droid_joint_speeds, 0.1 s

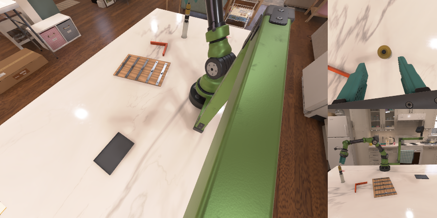R joints 30 37 -48 70 19 76 123, 322 -474 241, 30 -27 -92, -68 -73 -1, 56. Camera 12 442 530, 24 -44 -87, -88 -48 0

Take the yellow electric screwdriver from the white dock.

[-0.01, 0.01, -0.01, -0.03, -0.02, 0.01, 0.03, 0.41]
